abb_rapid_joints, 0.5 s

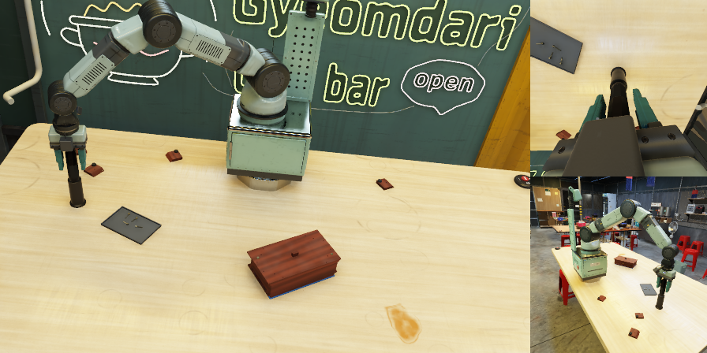R joints 63 55 -4 78 5 47 -80, 239 -562 906, 0 0 -100, 19 -98 0, 50. Camera 1511 -35 1917, -79 2 -61, -4 99 9
MoveAbsJ [63.5,54.6,-4.2,78.2,4.7,47.1,-79.6], vmax, fine, tool0;
g_MoveTo 50.2;

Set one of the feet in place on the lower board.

MoveAbsJ [63.8,46.5,-4.8,76.9,4.3,56.8,-78.5], vmax, fine, tool0;
g_MoveTo 64.2;
